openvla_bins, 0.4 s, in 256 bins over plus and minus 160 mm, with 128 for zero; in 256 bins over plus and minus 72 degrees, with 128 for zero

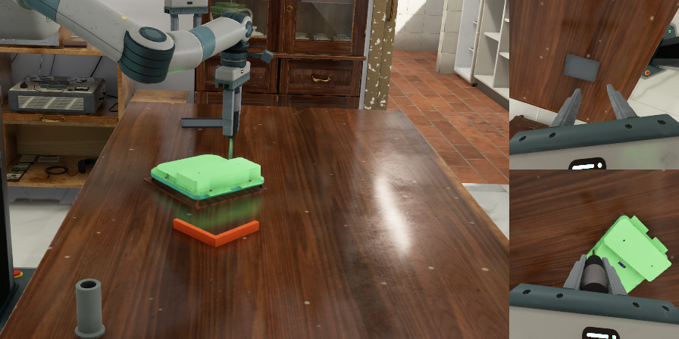R -61 -106 1874, -5 94 35, -32 31 -89, 35. L -217 -372 2290, -4 95 32, -85 13 -50, 60. Base. Camera 654, 4 -94 -33

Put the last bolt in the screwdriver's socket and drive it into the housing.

128 128 128 128 128 128 50 128 128 128 128 128 128 119 128 128 128
